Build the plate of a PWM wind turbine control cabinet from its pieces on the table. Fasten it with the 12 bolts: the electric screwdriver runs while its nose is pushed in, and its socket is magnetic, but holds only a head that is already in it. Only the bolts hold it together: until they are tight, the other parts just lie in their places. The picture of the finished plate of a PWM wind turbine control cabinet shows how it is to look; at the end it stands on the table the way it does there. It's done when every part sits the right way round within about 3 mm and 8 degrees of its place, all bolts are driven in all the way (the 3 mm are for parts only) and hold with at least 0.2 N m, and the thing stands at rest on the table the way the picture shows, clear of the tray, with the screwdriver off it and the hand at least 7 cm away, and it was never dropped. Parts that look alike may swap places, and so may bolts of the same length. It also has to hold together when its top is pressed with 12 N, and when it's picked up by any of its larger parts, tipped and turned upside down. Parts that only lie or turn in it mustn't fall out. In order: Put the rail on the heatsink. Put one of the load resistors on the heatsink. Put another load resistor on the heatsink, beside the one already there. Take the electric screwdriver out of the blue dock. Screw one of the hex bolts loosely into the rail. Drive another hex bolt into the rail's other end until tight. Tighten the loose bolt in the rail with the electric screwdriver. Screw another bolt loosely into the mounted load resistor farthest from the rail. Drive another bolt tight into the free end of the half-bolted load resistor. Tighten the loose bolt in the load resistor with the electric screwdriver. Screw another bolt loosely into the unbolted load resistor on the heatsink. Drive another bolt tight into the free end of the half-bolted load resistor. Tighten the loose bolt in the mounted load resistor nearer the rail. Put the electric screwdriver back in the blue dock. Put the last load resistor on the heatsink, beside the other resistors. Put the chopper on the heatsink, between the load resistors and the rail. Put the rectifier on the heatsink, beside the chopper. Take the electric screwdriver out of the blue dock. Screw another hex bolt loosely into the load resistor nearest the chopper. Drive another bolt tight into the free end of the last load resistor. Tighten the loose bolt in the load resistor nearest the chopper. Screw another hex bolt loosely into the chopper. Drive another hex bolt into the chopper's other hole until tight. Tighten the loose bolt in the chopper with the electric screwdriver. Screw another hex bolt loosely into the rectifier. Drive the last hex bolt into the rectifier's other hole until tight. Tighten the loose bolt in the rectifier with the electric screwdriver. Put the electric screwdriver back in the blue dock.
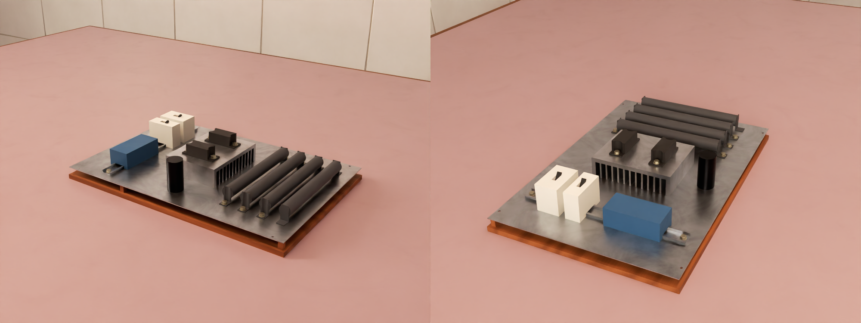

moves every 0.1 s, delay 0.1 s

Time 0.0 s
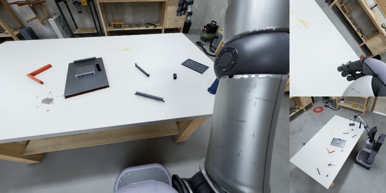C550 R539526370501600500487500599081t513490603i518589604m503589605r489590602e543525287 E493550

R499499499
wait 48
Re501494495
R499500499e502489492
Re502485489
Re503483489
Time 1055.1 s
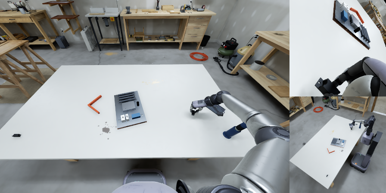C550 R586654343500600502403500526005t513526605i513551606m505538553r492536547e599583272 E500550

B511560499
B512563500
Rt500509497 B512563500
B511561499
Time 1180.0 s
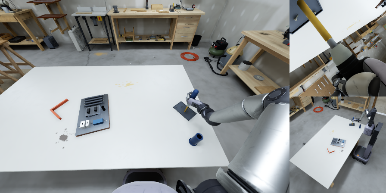C550 R581628358536508593408518534000t514554599i517561605m504533602r489549602e584549282 E500550

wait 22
Ri501495500
hold
hold
Rt501517489i500494499
hold
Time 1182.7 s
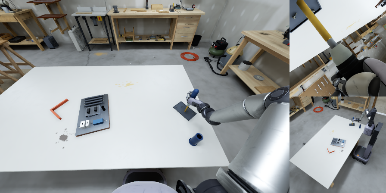C550 R581627358536508593408518534000t514554598i518561605m504533602r489549602e584548281 E500550

Re505502497
Re513505489
Re523509481
Re528513476
Re530517473
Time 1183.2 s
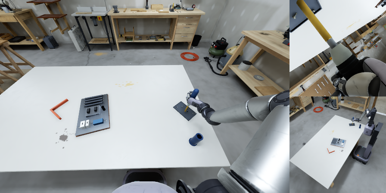C550 R581627358536508593408518534000t514554598i518561605m504533602r489549602e587549279 E500550

Rt502516490e529519473
hold
hold
hold
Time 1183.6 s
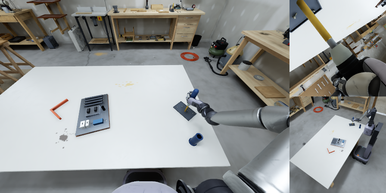C550 R581628358536508593408518534000t514554598i518561605m504533602r489549602e596554271 E500550

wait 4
Rt502517489
hold
R498499499
R496499500498501500500
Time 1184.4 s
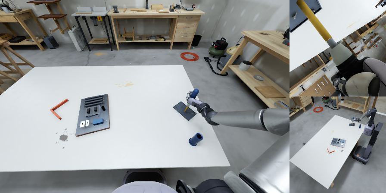C550 R581628358536508593408518534000t514554598i518561605m504533602r489549602e597555270 E500550

R491500500496502500500
R485500501492503500500e492491505
R476500502487505500500t502516490
R469500502483506500500
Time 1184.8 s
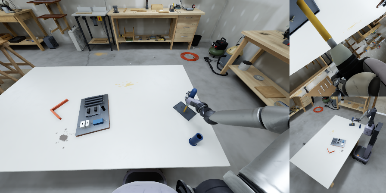C550 R578628358538513592409520535000t514554598i518561605m504533602r489549602e596553271 E500550

R463501502480507499500
R460503501478508499500
R459504501478508499500e447469527
R462504501479508499500
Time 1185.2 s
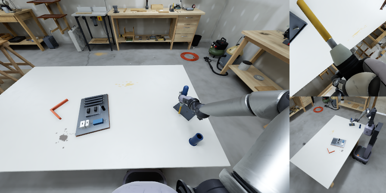C550 R568629359545531584412528537000t514554599i518561605m504533602r489549602e585544278 E500550

R468503500482507499500i499495499
R475501500486505499500
R484499499
R490499499495502500500
